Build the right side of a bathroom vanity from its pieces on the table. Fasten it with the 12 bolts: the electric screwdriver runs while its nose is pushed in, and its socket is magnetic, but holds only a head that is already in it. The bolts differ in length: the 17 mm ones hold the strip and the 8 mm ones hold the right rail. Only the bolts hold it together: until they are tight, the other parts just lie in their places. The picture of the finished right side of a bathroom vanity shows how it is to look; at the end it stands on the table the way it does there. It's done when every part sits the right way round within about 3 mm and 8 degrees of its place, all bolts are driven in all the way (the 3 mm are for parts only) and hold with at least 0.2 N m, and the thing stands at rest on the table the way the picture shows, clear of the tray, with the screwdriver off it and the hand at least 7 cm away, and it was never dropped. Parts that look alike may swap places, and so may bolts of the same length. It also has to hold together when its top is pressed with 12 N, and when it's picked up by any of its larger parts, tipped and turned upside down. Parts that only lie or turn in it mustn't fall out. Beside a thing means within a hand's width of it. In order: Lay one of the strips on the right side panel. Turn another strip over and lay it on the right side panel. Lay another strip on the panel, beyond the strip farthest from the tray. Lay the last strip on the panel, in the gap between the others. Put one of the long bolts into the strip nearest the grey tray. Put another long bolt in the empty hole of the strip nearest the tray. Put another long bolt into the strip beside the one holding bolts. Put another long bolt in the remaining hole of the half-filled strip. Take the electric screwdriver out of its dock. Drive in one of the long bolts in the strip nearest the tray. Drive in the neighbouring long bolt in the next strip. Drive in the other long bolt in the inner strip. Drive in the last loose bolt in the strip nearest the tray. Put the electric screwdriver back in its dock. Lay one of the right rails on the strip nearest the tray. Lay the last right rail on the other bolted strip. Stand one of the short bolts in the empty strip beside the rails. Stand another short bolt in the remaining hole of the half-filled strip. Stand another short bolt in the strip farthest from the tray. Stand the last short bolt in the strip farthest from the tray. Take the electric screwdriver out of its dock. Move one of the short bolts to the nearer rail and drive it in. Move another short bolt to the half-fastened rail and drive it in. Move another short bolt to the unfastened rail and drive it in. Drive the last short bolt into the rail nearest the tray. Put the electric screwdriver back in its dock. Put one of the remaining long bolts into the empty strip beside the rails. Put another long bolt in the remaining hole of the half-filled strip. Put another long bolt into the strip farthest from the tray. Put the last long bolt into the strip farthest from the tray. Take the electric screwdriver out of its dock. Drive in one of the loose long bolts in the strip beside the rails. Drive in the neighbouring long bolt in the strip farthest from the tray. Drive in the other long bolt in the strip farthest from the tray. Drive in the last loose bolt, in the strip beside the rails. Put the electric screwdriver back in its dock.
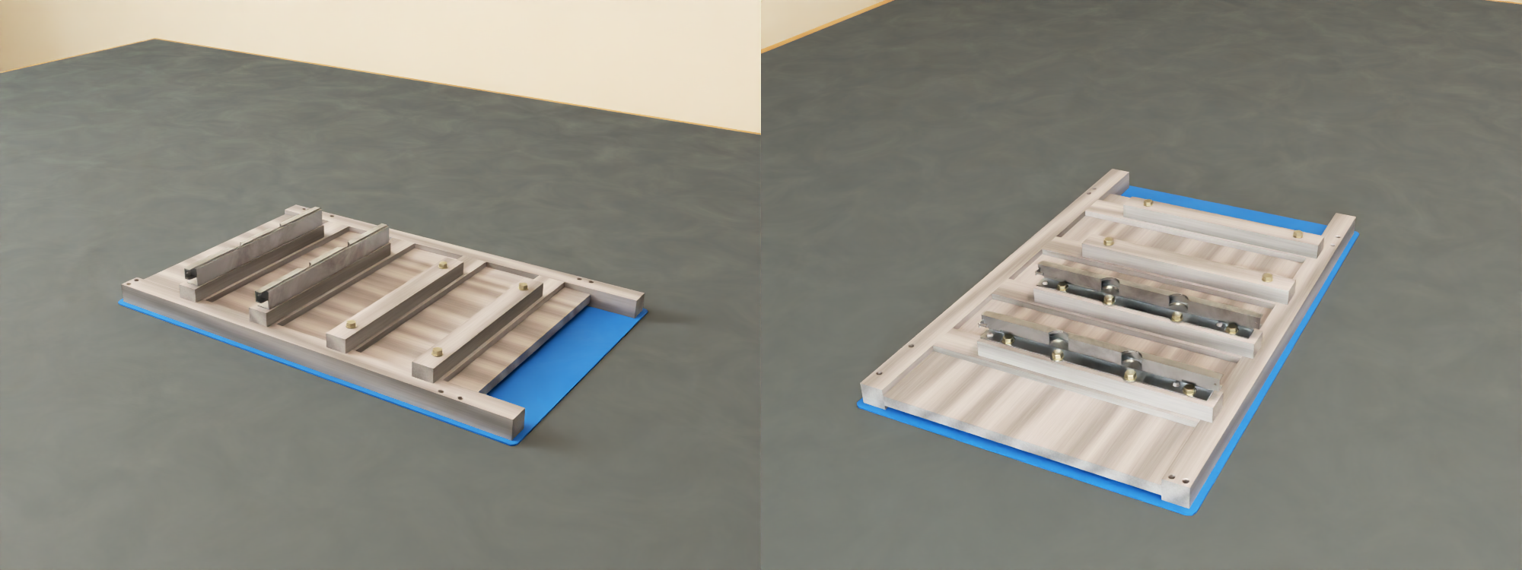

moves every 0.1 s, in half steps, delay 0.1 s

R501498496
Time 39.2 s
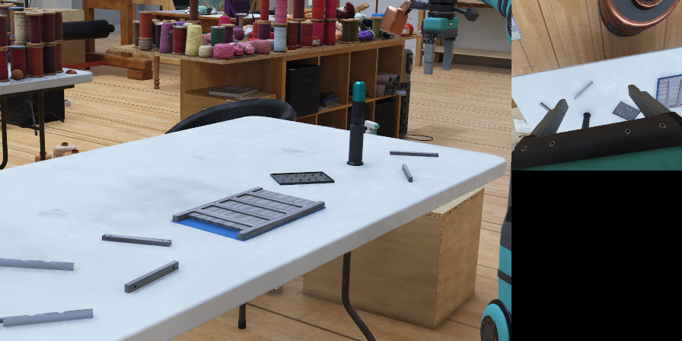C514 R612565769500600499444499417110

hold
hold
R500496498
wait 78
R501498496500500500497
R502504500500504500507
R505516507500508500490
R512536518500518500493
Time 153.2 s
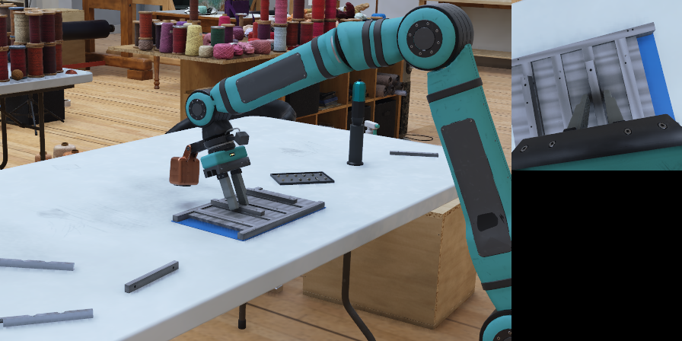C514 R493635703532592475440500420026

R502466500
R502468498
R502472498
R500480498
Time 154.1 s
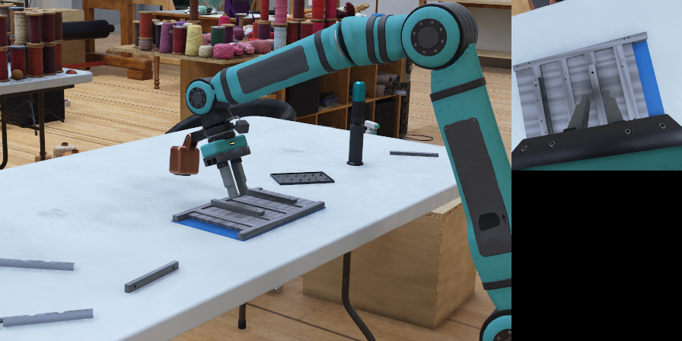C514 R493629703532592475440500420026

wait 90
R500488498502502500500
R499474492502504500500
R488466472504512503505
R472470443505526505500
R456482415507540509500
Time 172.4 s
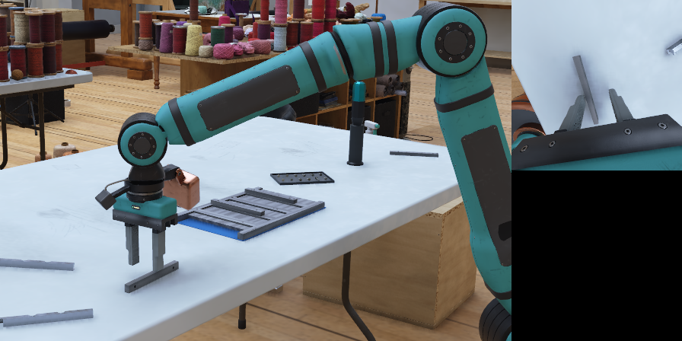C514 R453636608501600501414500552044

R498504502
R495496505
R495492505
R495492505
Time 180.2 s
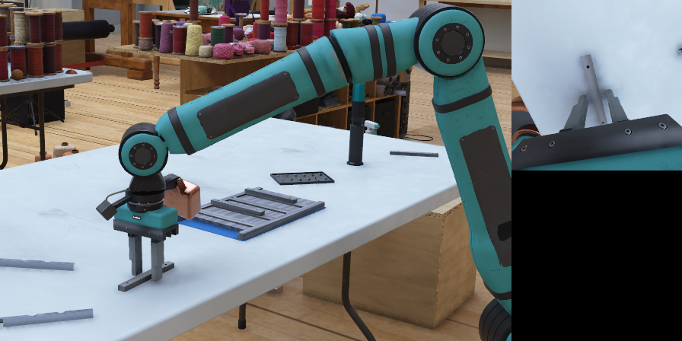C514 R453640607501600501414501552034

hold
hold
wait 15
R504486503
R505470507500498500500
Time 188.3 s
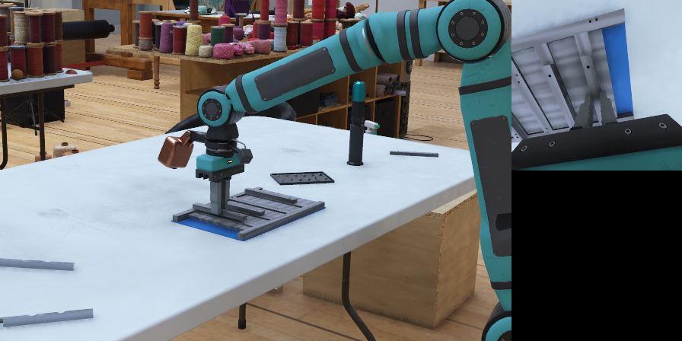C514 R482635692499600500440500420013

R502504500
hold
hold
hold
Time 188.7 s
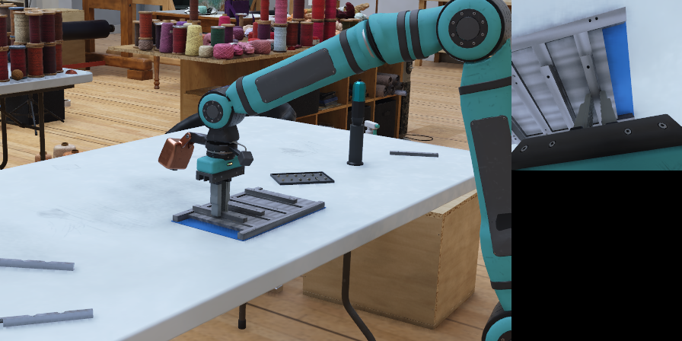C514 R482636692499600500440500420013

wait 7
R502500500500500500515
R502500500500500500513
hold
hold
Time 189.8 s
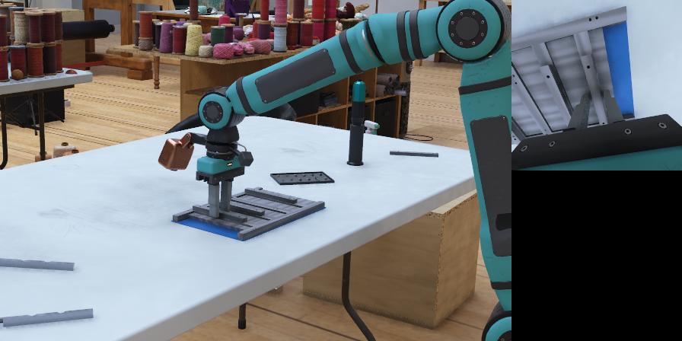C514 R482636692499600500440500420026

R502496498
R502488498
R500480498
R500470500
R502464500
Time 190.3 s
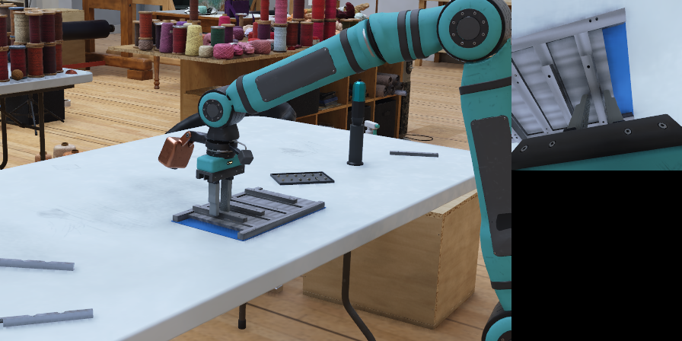C514 R482635692499600500440500420026

R502466500
R502470500
hold
hold
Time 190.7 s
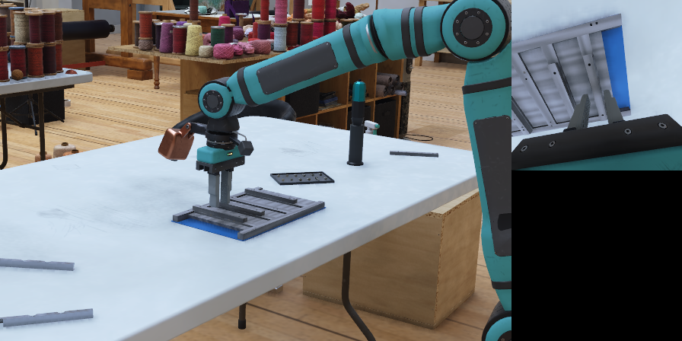C514 R482630692499600500440500420026

hold
R502496498
hold
hold
hold
R502498500
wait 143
R502494500
R508480503
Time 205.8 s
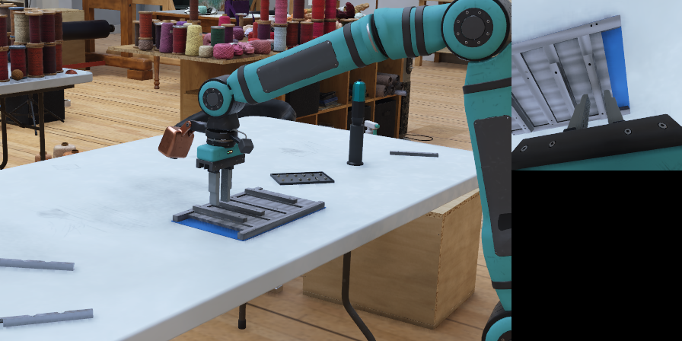C514 R482630692499600500440500420026

R516466513
R542466530500498500500
R567476550500494500504
R591488570500492500500
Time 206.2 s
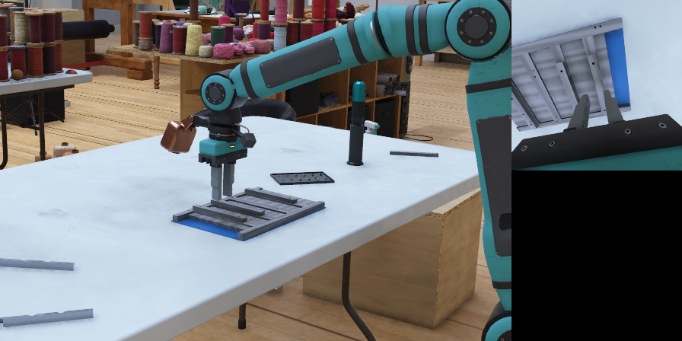C514 R484626693499600500440500420026

R605494580500492500500
R611496587500492500500
R614500590500492498500
R616498592500490498500
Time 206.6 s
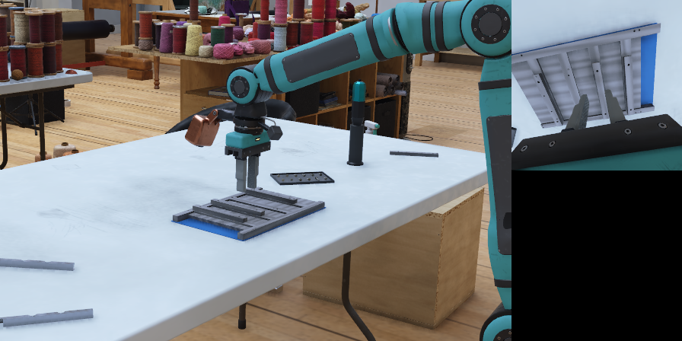C514 R499625705498600500443499418030

R616500592500490498500
R618500590500490498500
R620498590502492500500
R620498590502492498500
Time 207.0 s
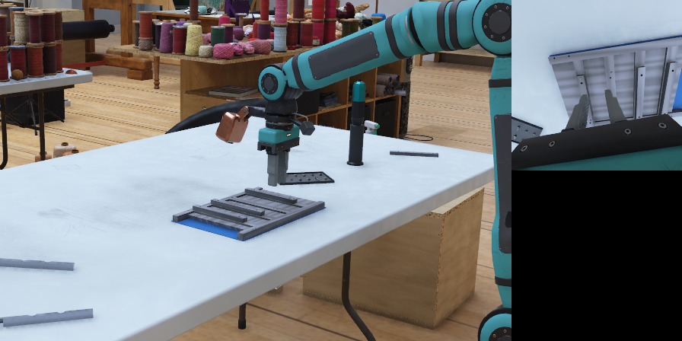C514 R516625720499600499448498415030

R620498590502492498505
R618500590500492498500
R618500590500490498500
R618500590500490498500
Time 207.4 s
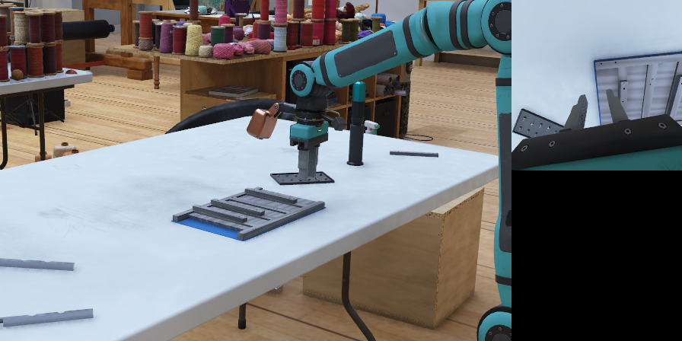C514 R534625734499600499451498413035

R618498590502490498500
R618498590502492498500
R616498590502492498503
R616498590500492498500
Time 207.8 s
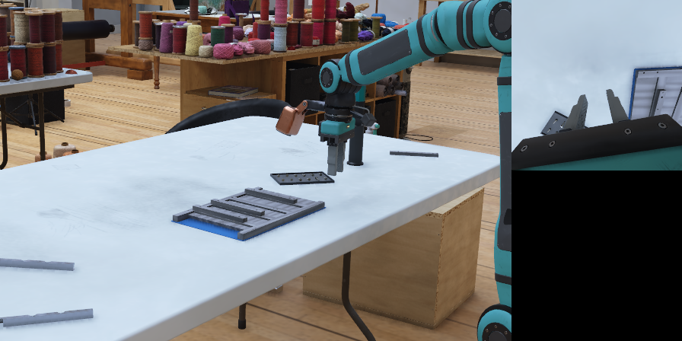C514 R552625748498600499456498410035

R616500592500492498500
R616500590500490498497
R616500590500490498500
R616500590500490498500
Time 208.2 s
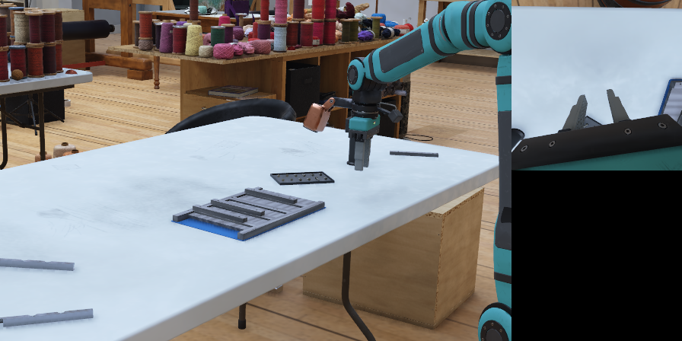C514 R570626763499600498460498408035

R618500590502492498500
R618498592502492498500
R618498592502492498500
R618498592500490498505
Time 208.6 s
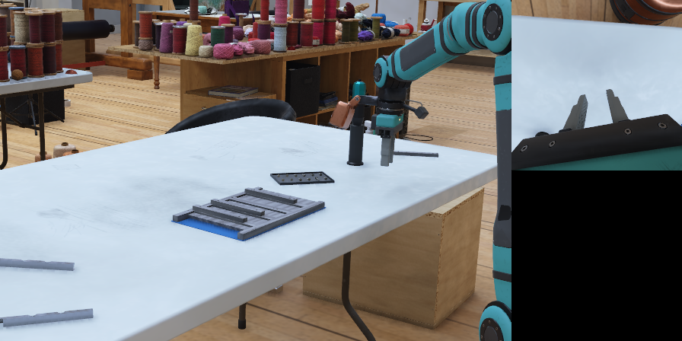C514 R588626777499600498465498407035

R618498590500490498503
R616500590500490498500
R616500592502492498500
R614500594502492498500
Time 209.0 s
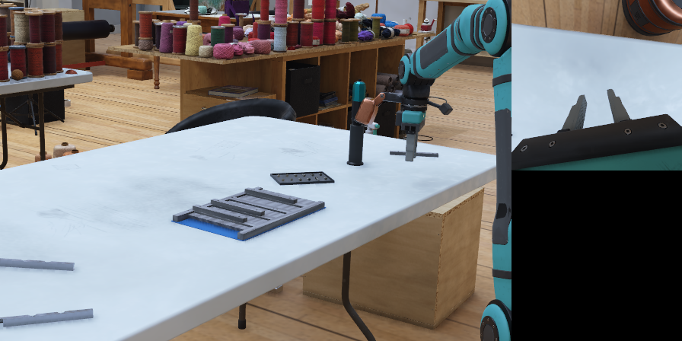C514 R605626792499600498470498405038

R609500597500492498500
R598500605500490498500
R582500615500490498503
R556500628500490498500
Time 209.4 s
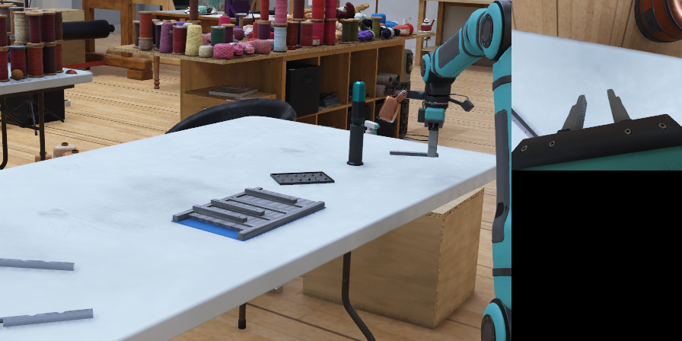C514 R622626807499600498474498403038

R529500634500490498500
R498500637502490498500
R474498636502490498500
R456498633502490498500
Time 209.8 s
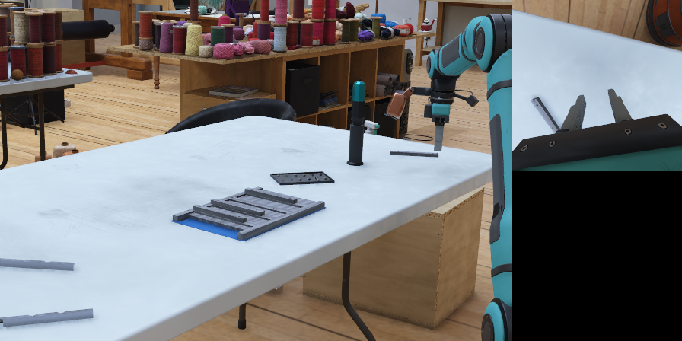C514 R628627828500600498479497402041

R447500628500490500506
R445506615500492500500
R449514598502494500496
R464524565502496500500
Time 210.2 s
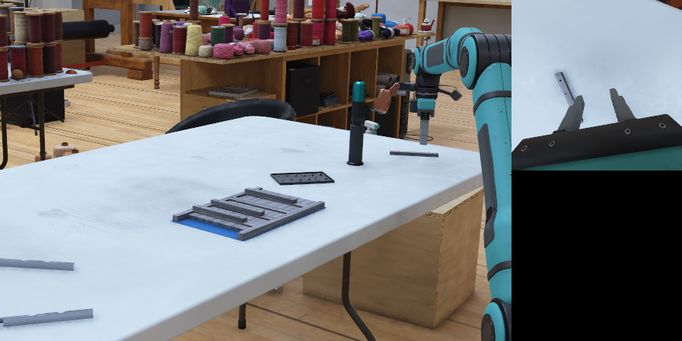C514 R621627848500600498484498401047

R478528537
R490522515
hold
hold
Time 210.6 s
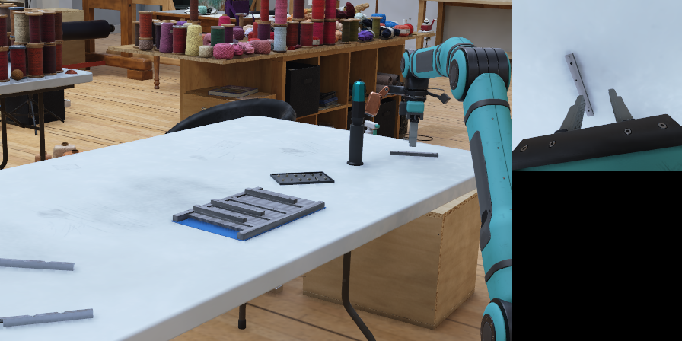C514 R616631857500600498486498401043

hold
hold
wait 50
R502498500500500500497
R505500509500498500500
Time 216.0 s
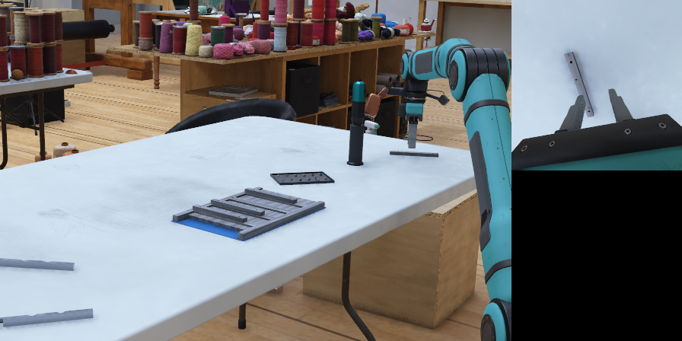C514 R616632857500600498486498401043

R511504520500498500492
R517510533500496500500
R522518540500496500500
R520526531
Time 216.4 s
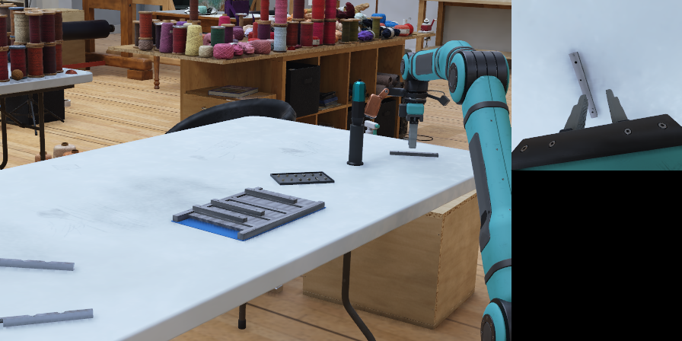C514 R617633860500600498487498401034

R514530518
R507526507
R504522501
R502514498
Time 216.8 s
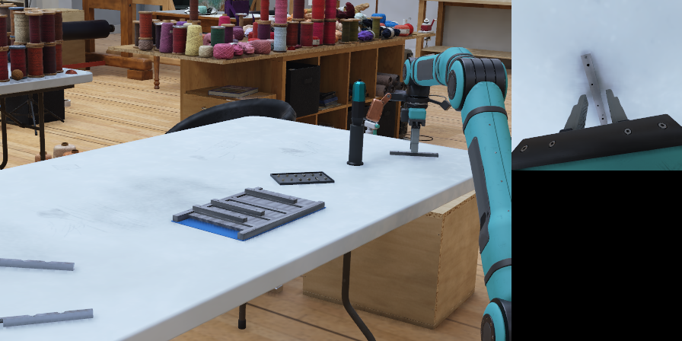C514 R620638864500600498488498401034

hold
hold
hold
R500496498500500500466
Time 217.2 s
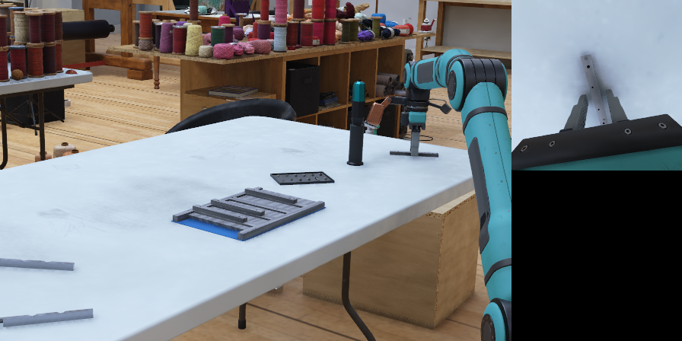C514 R620640864500600498488498401034

hold
hold
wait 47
R501488496
R501470492
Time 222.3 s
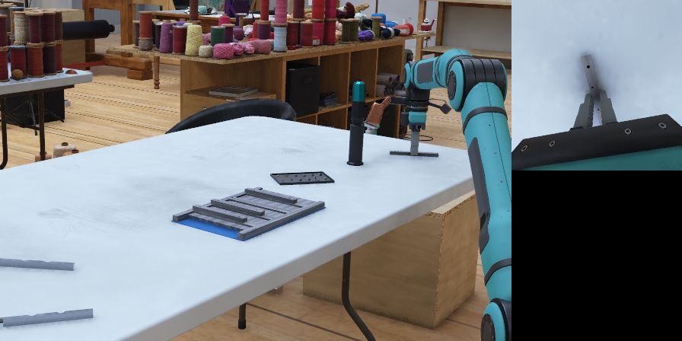C514 R620640864500600498488498401014

R506456475
R514450447502502500500
R520458416502506500500
R526470389500508500500
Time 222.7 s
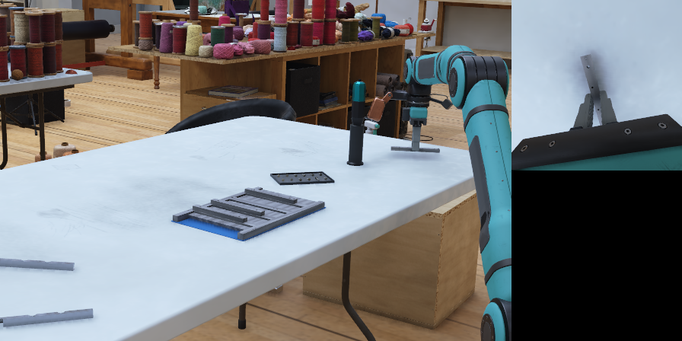C514 R621635861500600498488498401014

R529482369500510500500
R529492359500510500500
R525494354500510500500
R516494353500510500500
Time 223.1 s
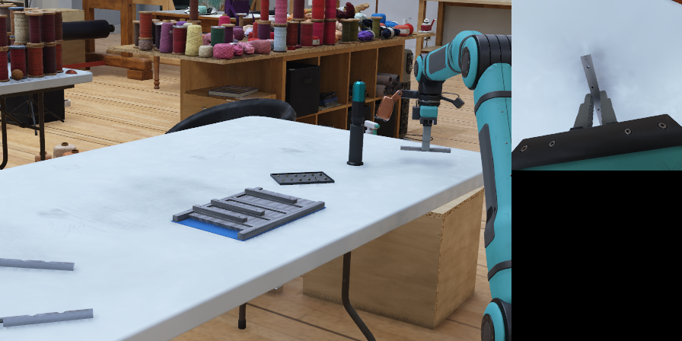C514 R625632843500600499483499401014

R501492353498512500500
R483492354498512500500
R462492359498512500500
R443494366500512500500
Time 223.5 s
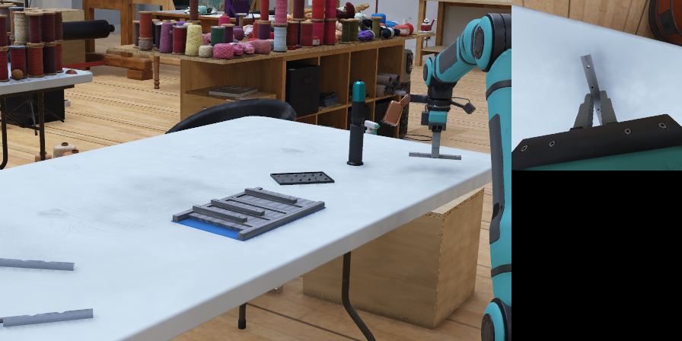C514 R626632821500600499478499403014

R423494377500512500500
R407494389500512500500
R396494398500512502500
R389494405500510502500
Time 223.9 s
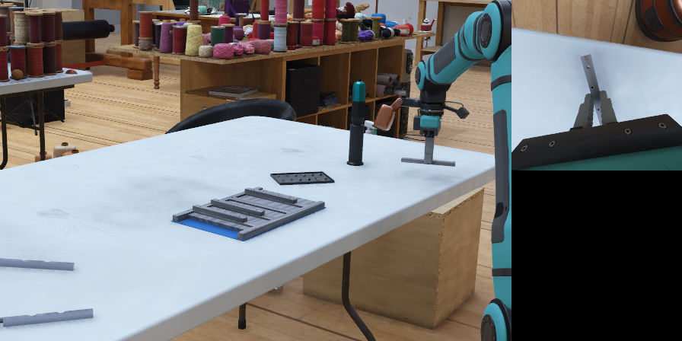C514 R616631801501600499471499404014

R386492410500510502500
R384492412500510502500
R382494412500510502500
R382494412500510502500
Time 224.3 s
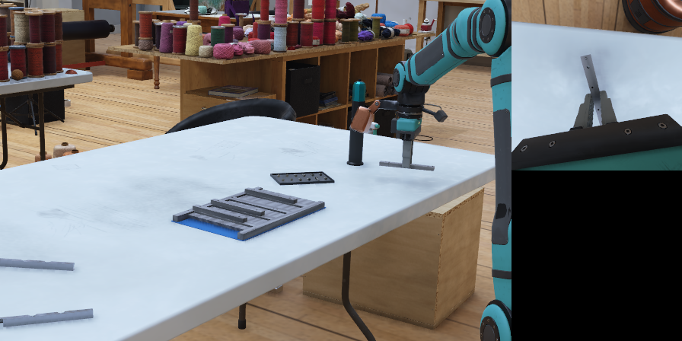C514 R599631787501600499466499406014

R379494414500510502500
R379494414500510502500
R379494416500510500500
R379494416500510500500
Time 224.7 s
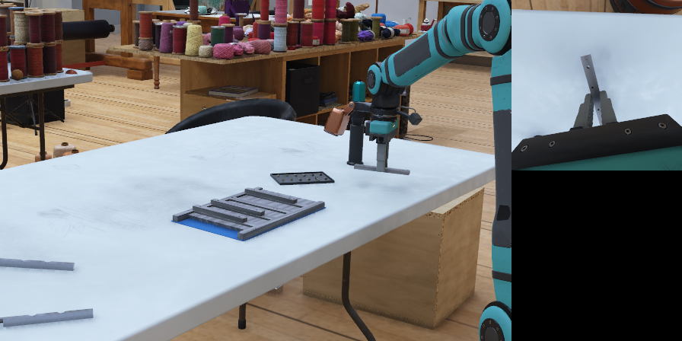C514 R580630774501600499461499408014

R377492415500510502500
R377492415500510502500
R379494414498510502500
R381492414500510502500
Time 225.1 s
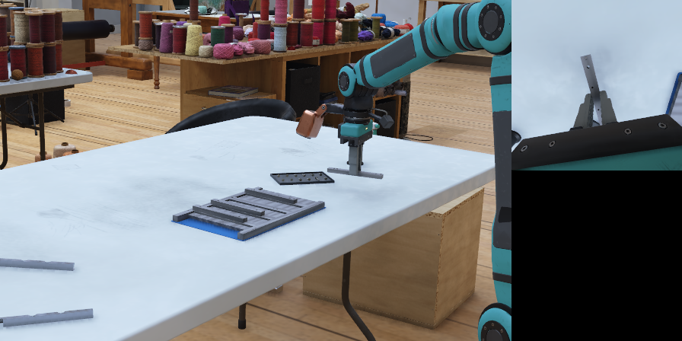C514 R561630761501600499456500410014

R383492414500512502500
R381492414500512502500
R381494416500510502500
R379494416500510502500
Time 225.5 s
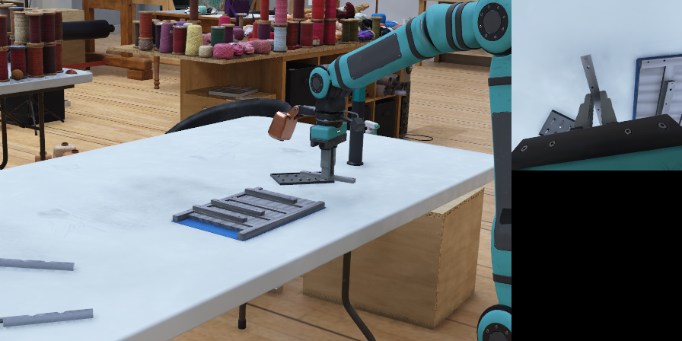C514 R543629747501600499450500413014

R381494416500510502500
R381494414500510502500
R381496414498510502500
R381496414498510500500
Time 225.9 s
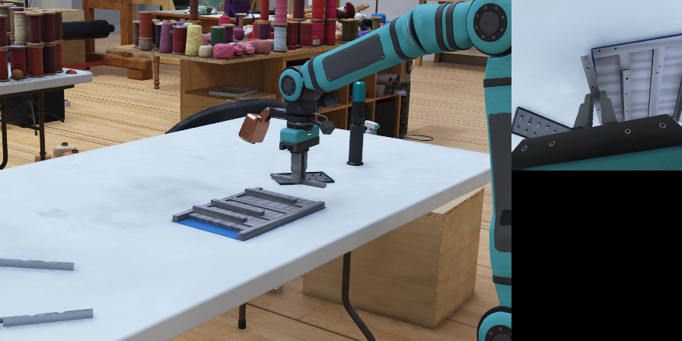C514 R525628734501600499446500416014

R387500419498510500500
R399506429500508500500
R423518444500506502500
R451528464500504502500
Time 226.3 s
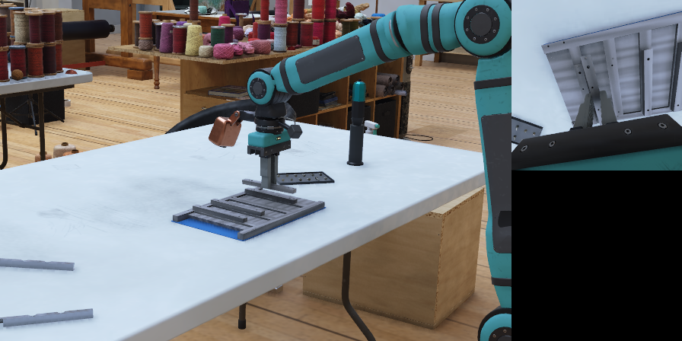C514 R507629722502600499441500419014

R475528480
hold
hold
R500502498
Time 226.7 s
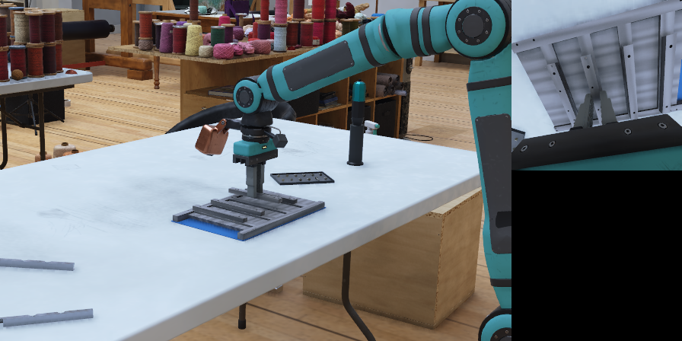C514 R501633717501600499440500420014

hold
hold
hold
hold
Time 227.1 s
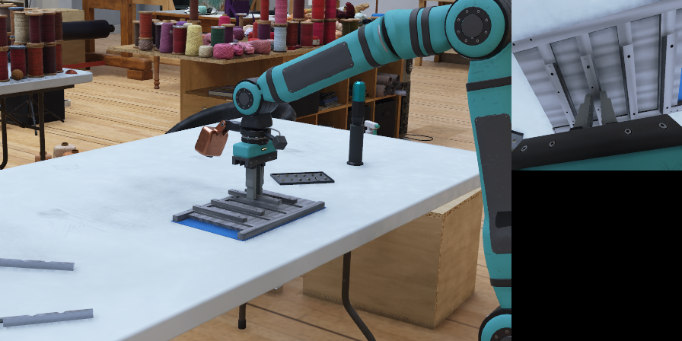C514 R501634717501600499440500420014

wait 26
R502500500
R502506500502500502500
R502510498
R500510498
R500510498502500502500
R500508498
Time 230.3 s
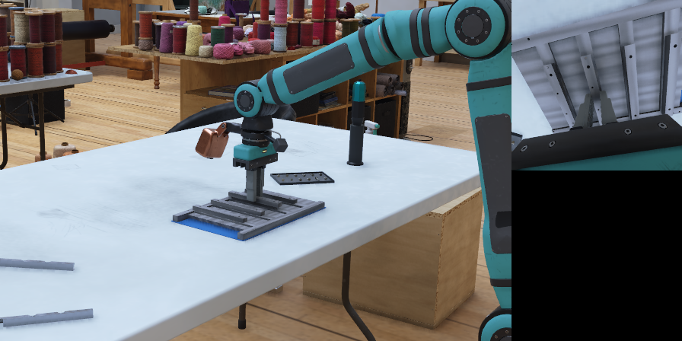C514 R501635717500600499440500420014

R502506498
hold
hold
hold
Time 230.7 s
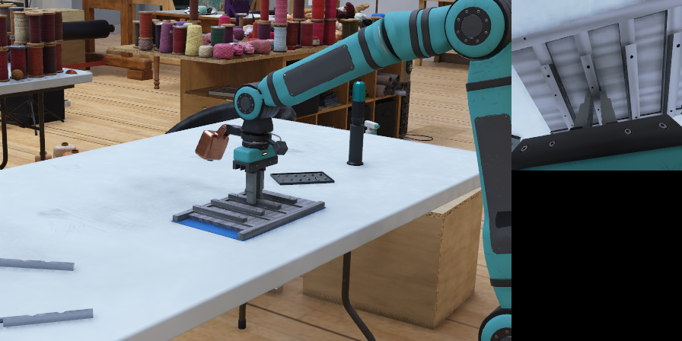C514 R501636717500600500440499420014

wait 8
R502500500500500500515
R502500500500500500512
hold
hold
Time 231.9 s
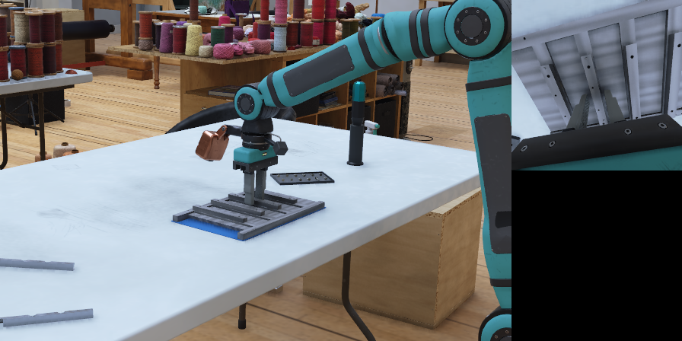C514 R501636717500600499440499420026

R502492498
R502484498
R502474498
R502466498
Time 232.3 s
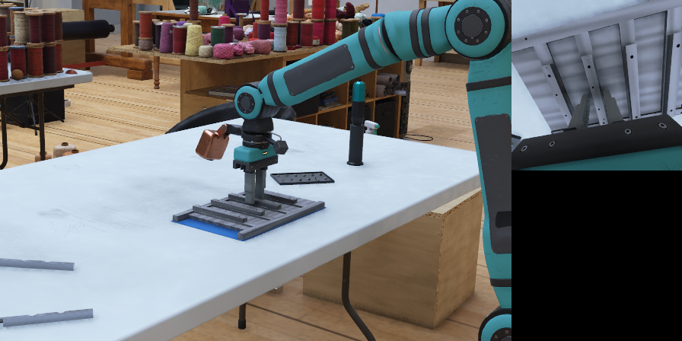C514 R501635717500600500440499420026

R500464498
R500468500
R500476500
hold
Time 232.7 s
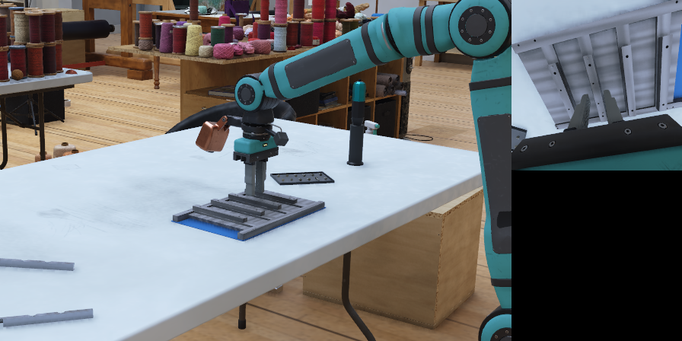C514 R501631717500600500440499420026

hold
hold
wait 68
R502492500
R503476505502502500500
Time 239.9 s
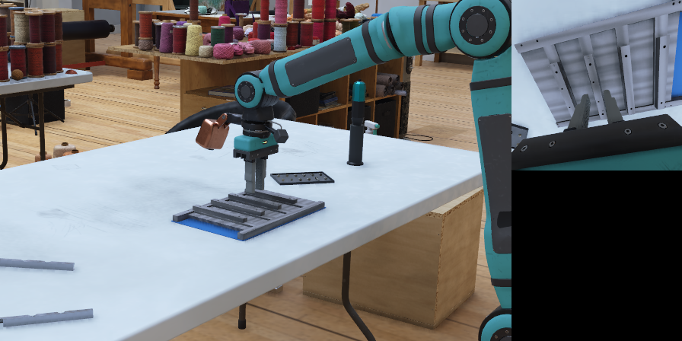C514 R501630717500600500440499420026

R509466522502506500503
R521470550500512500500
R535482580500520500494
R547494606500526500500
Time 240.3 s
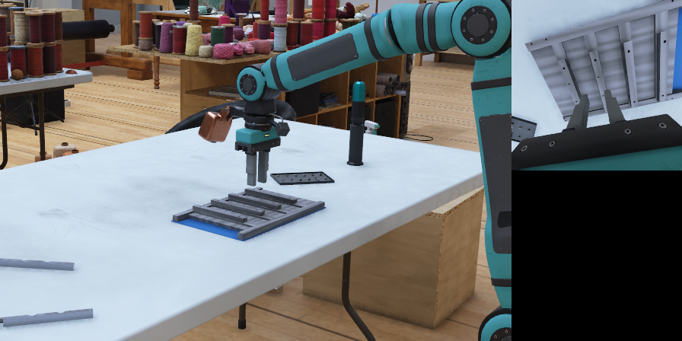C514 R503626721500600500437500422025

R553502621500530500500
R556504628500530500500
R557504632500532500497
R559502632500532498500
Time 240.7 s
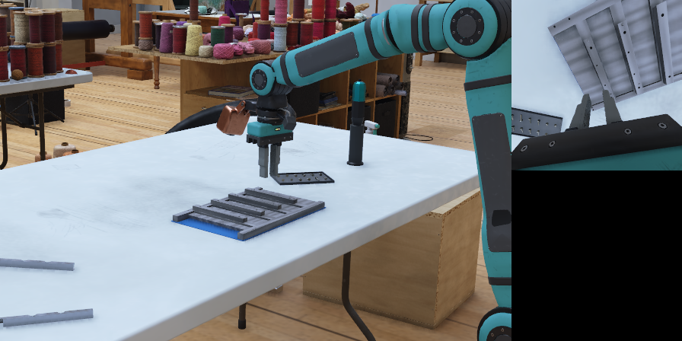C514 R510626740499600499426499433020

R559502634500532498500
R559502632500532498500
R560504630500530498496
R560502630502530498500
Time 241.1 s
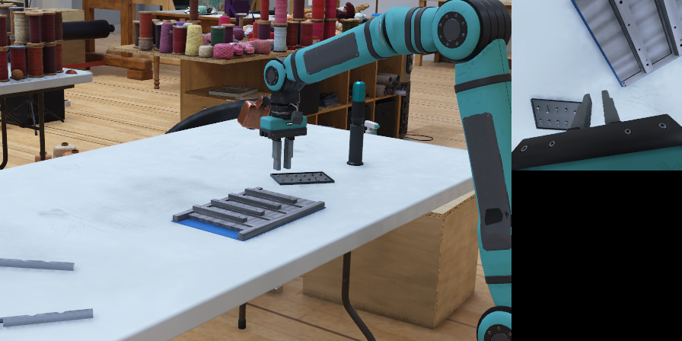C514 R519627761500600499415499447016

R559504632502532498500
R559504632502532500500
R556506628500530500500
R550506616500528500500
